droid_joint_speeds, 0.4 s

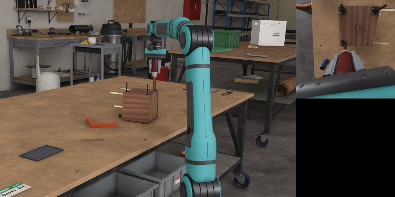R joints 42 7 85 0 88 24, 558 -454 258, 0 0 -100, 91 41 0, 35. Base. Camera -501 1337 555, 51 -83 -21, -85 -53 3

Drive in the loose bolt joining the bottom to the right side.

[0.00, 0.00, 0.02, 0.00, -0.02, 0.00, 1.00, 0.000, 0.000, 0.000]
